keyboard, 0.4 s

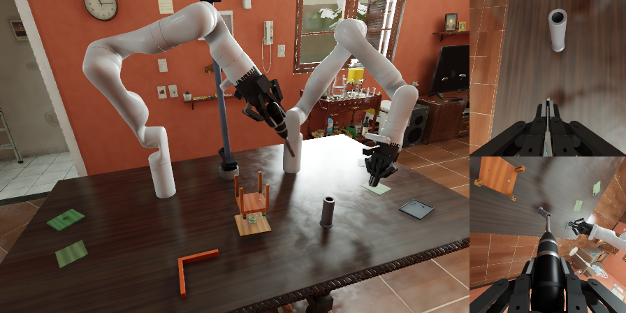R 104 210 694, 59 81 2, 66 -50 56, 36. L 491 509 805, -29 93 -24, -34 14 93, 2. Camera 665, -2 43 90, 100 5 0

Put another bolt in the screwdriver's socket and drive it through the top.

R> x36 L> a86 r32 s4 k3 q6 j9 x2
